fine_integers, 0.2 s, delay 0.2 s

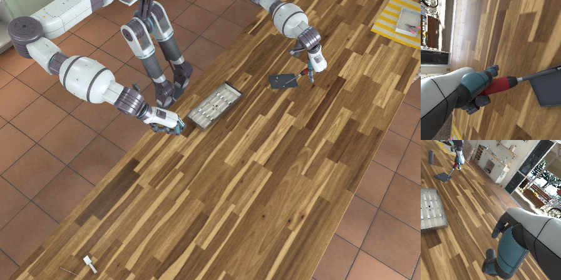R 558 -581 284, 0 0 -100, 86 51 0, 17, tips 25 32 133, 26 85 135, 9 55 93. L 849 269 122, -17 64 -75, -87 26 42, 0, tips 85 -117 98, 31 -41 84, 7 -42 72. Base. Camera 1125 -1093 1469, -30 42 -86, 82 58 0
55830,-58114,28369,15587,27229,4,1729,2454,3201,13301,2578,8465,13484,874,5475,9260,84864,26923,12154,-14930,23169,9902,0,8455,-11740,9772,3124,-4097,8403,748,-4161,7169,0,0,0

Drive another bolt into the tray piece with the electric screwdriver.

55812,-58118,28367,15586,27234,27,1727,2453,3181,13303,2577,8477,13491,875,5392,9291,84555,29452,6997,-17100,25516,10121,0,8292,-11731,9886,3169,-4226,7916,683,-4702,6983,-2,-11,-2
